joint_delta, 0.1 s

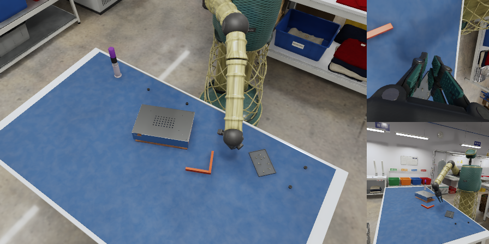R joints 112 -9 -5 61 20 -79 134, 858 -94 884, -44 16 -88, -57 71 41, 13. Torso joints 648. Base. Camera 1654 -295 2132, -59 -4 -81, -6 100 -1

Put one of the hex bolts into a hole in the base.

R503450509514454596481500 T501 B500500500
